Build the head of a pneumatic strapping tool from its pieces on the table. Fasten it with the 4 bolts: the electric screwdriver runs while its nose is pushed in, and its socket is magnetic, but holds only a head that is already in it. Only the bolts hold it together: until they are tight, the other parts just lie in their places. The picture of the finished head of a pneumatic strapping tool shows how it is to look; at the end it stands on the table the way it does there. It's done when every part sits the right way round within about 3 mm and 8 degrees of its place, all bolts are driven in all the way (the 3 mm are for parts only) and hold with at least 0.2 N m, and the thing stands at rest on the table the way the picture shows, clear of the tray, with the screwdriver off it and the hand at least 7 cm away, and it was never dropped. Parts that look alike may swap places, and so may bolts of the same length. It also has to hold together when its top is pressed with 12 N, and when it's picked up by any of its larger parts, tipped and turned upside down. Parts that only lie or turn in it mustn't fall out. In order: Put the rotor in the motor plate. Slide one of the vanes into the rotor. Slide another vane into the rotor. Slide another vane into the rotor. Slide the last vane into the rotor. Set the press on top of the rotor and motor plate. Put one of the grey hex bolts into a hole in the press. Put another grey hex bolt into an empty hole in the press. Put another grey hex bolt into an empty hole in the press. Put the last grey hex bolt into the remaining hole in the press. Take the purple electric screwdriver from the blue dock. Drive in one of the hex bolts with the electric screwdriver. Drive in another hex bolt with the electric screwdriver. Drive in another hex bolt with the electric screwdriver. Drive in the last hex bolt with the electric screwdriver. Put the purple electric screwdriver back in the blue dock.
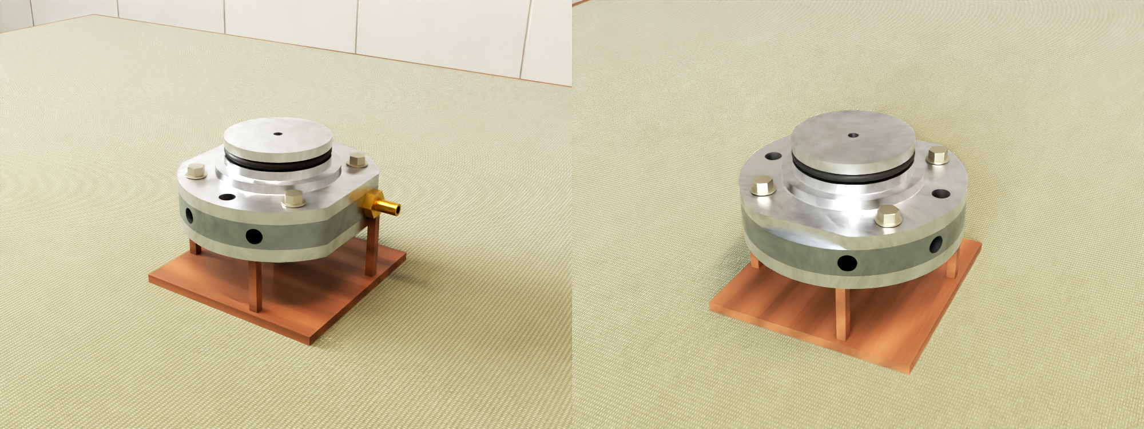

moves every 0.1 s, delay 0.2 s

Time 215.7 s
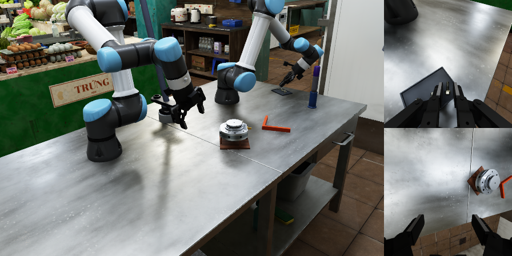C526 R494616499524594525568466565085 L637661725434574513520501598020

L500505501
L500504501
L500504500
L500504500
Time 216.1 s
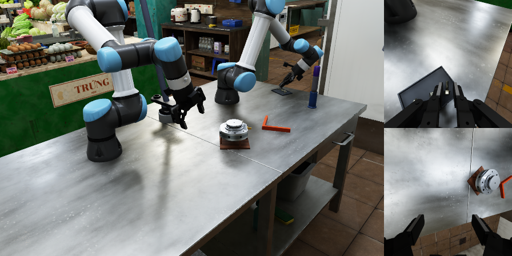C526 R494616499524594525568466565085 L637663726434574514521501598020

L500505500
L500504500
hold
hold
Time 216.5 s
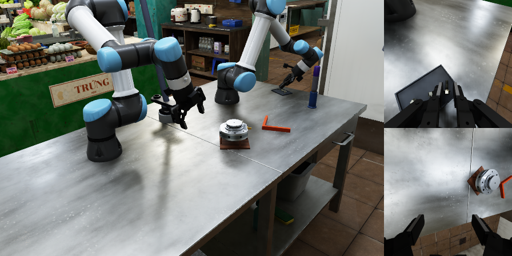C526 R494616499524594525568466565085 L637665726434574514521501598020

hold
hold
L500500500500500500481
hold
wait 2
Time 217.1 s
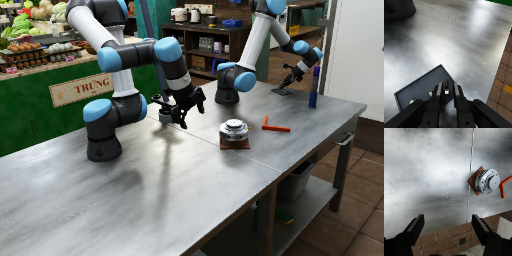C526 R494616499524594525568466565085 L637665726434574514521501598013

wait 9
L500493499
L499484498
L493477492499501498500
L486475484497501497500
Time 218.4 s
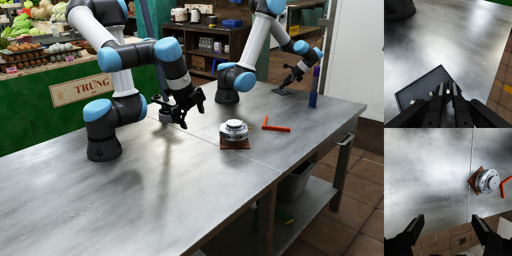C526 R494616499524594525568466565085 L637662725435574514521500598013

L481473475495501496500
L477473469494502496500
L476472466494502495500
L476471467494502495500
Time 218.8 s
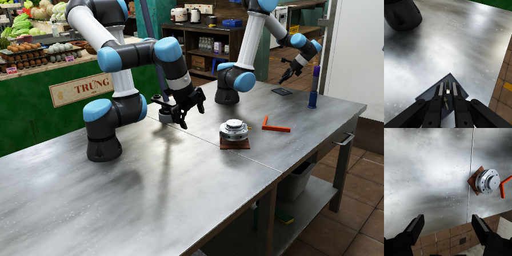C526 R494616499524594525568466565085 L630652717439578511523504597013

L475471467493502494500
L474471466492502493500
L474473466492502493500
L473474464492502493500
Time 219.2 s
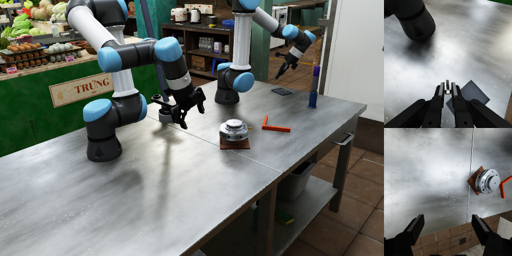C526 R494616499524594525568466565085 L620640702447585506528510596013

L472478462492503492500
L472483462491503492500
L470487461491503491500
L469490461492504491500
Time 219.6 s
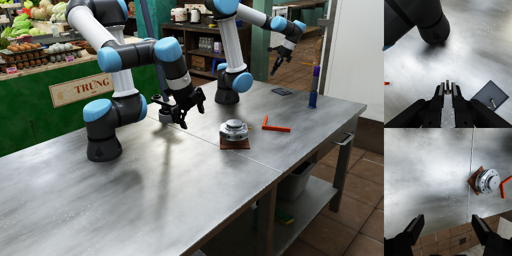C526 R494616499524594525568466565085 L608629686459591499534516593013

L468494461492504490500
L469498461492504490500
L469499459492504490500
L468499458492504490500
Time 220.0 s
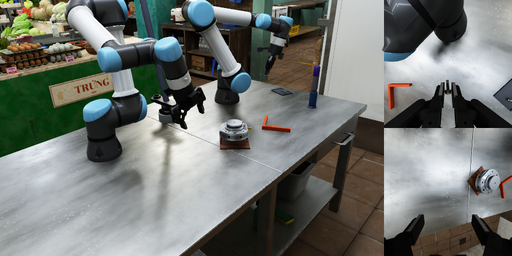C526 R494616499524594525568466565085 L595626669472596491542521588013

L468500459492504490500
L469500461492504489500
L469500461493504489500
L468500458493505489500
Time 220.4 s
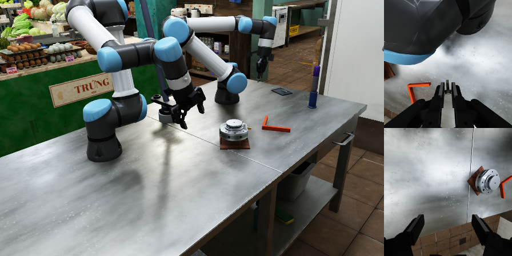C526 R494616499524594525568466565085 L582626651487598483551521584013

L469501458493505489500
L469501458494504488500
L470500458494504488500
L468499456494504488500
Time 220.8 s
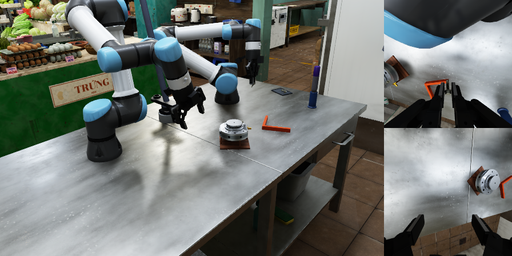C526 R494616498524594525568466565085 L569627633502597476560519578013

L467500457494504488500
L468502459494504488500
L468503458495503488500
L467504457495503489500
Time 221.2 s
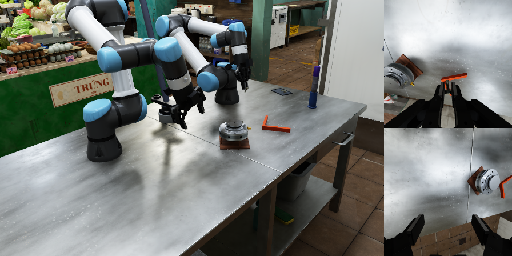C526 R494616499524594525568466565085 L556627615516594469567513573013

L467507456495503489500
L468509458496503490500
L468510458496503491500
L469510459496503491500
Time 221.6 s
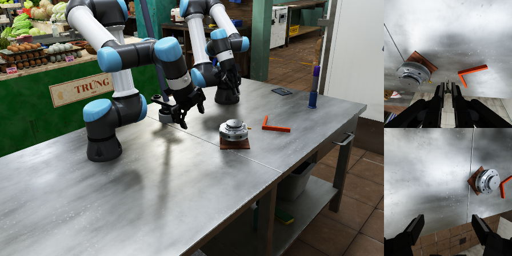C526 R494616499524594524568466565085 L543629597529589464572504570013

L471509461497503492500
L471509461498502493500
L478510467498502494500
L487511474498502496500
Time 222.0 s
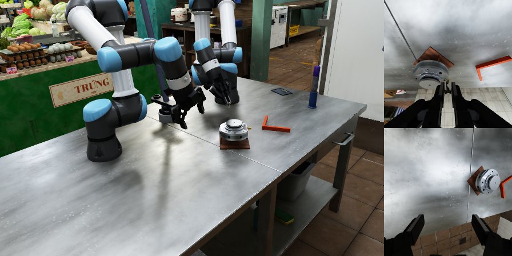C526 R494616499524594524568466565085 L530633579539583460574497567013

L496510483498501498500
L501509490
L502507494
L502504496
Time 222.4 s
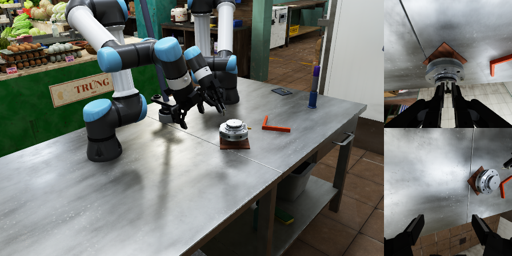C526 R494616498524594525568466565085 L526637569543580458575494566013

L501502498
hold
hold
hold
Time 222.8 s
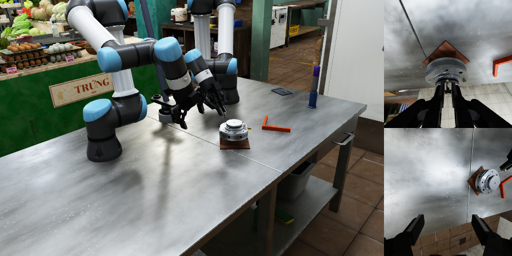C526 R494616499524594525568466565085 L527639568543580458575494566013

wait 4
L500505499
L501514499
L502519499
L501513499
hold
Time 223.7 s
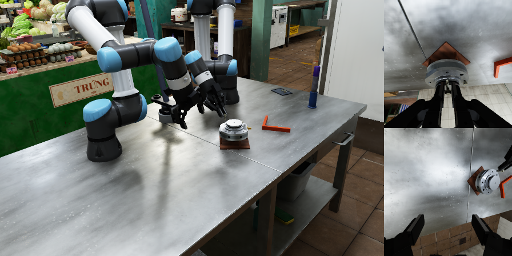C526 R494616499524594525568466565085 L527642568543580458575494566013

hold
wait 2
L500503500
L500506500501500499500
L500505500
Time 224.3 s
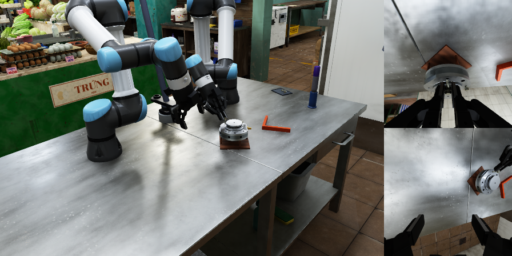C526 R494616499524594525568466565085 L527645568543580458575494566013

L500503500
L500501500
hold
hold
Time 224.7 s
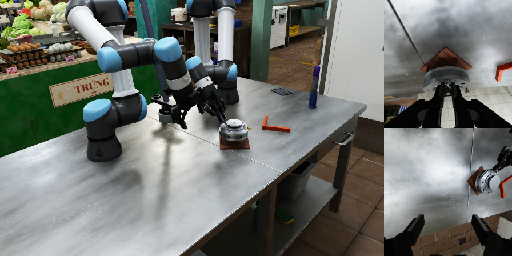C526 R494616499524594525568466565085 L527647568544580459575493566013

hold
L500501500
hold
hold
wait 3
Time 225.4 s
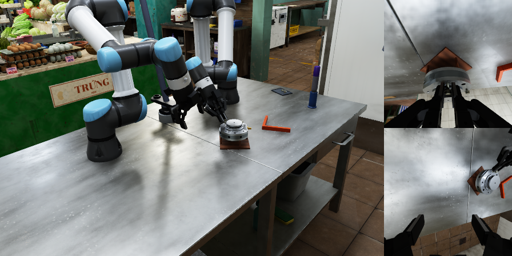C526 R494616499524594525568466565085 L527647568544580459575493566013

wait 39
L500500500500500500514
L500500500500500500506
hold
hold
hold
L499493504
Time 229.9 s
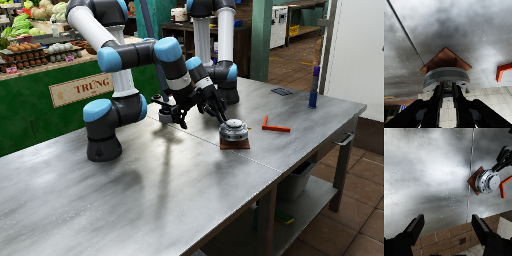C526 R494616499524594525568466565085 L527647568544580459575493566020

L499486508
L507483510500498502500
L517484511500496504500
L531489511500495505500
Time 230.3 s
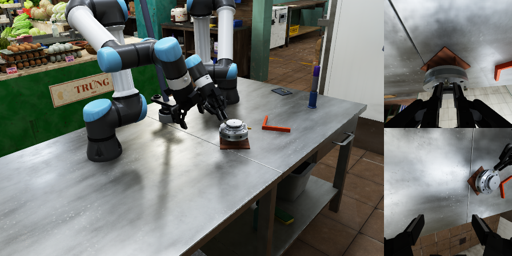C526 R494616498524594525568466565085 L528642570543580459574494567019

L542493511499494505503
L550496511499492506500
L552495512499491506495
L554494513499490507500
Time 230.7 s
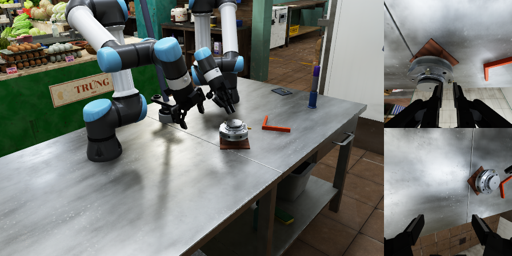C526 R494616499524594525568466565085 L544639576540583461568501573023

L551494513499490507500
L550495515499490507500
L548496517499489507500
L547496522499488508500
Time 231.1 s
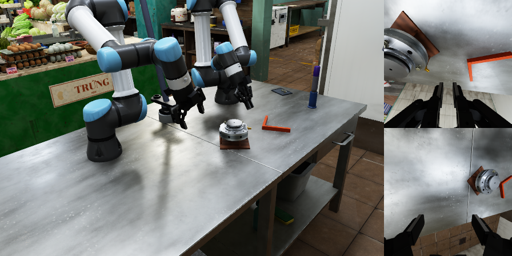C526 R494616499524594525568466565085 L564637581536586465558509581018

L545497527499487508500
L541498531500487507503
L539497535500486507500
L535497537500487508497
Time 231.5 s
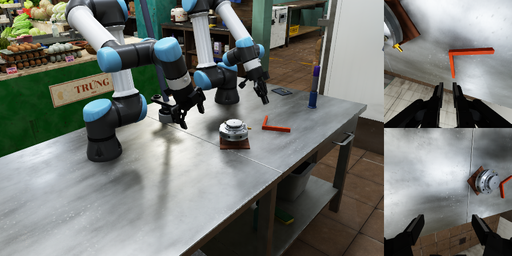C526 R494616499524594525568466565085 L584635592532590469541517590018

L534499539501487508500
L534500540501486507500
L533500540501485507500
L533499539501485507500
